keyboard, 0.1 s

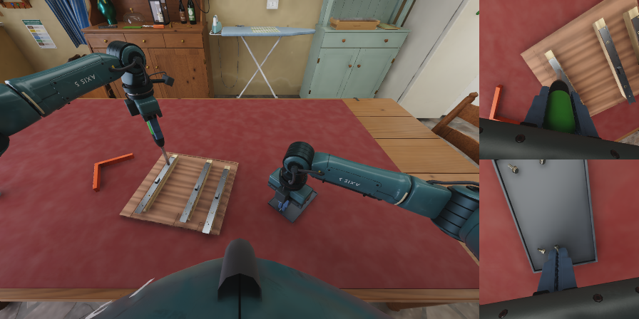R 136 508 306, 0 100 1, 71 1 -70, 2. L -255 342 463, 1 100 0, 58 -1 -81, 30. Base. Head 0 45. Camera 523, 0 71 71, 100 0 0

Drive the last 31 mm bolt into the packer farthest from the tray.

R> x2 L> x30
